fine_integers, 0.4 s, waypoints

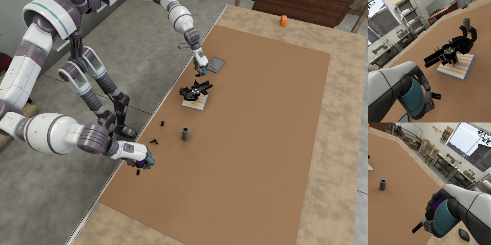R 719 -558 1093, 1 0 -100, 91 42 1, 25, tips 22 37 152, 33 82 154, 9 83 153. L 643 300 833, 0 -1 -100, -91 42 -1, 0, tips 25 -48 132, 27 -71 135, 9 -56 79. Base. Camera 1092 -922 2033, -25 54 -80, 91 42 0
71915,-55844,109268,16829,26491,95,2512,2156,3725,15194,3299,8246,15366,901,8307,15338,64293,30032,83290,16944,-26433,118,0,2469,-4795,13238,2714,-7124,13484,887,-5575,7866,0,0,0

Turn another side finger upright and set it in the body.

71893,-55845,109385,16826,26484,107,990,2294,5927,14490,3153,7234,15077,844,7039,14836,67382,23251,94918,13495,-28291,110,0,2551,-5117,13108,2759,-6805,13345,888,-5626,7898,0,15,0
